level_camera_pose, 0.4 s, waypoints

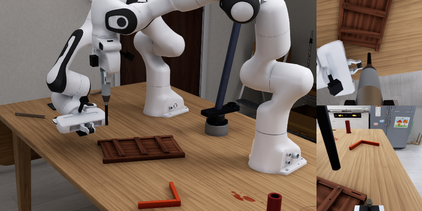R -243 668 1757, 56 22 -80, -82 0 -57, 2. L -180 458 1741, 1 100 1, 42 0 -91, 32. Camera 774, 0 31 95, 100 -2 0
R439667689556522420418500443002 L455614685501600501542500409032

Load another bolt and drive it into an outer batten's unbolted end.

R438666687555517418417500444000 L441612685501600501555500416000
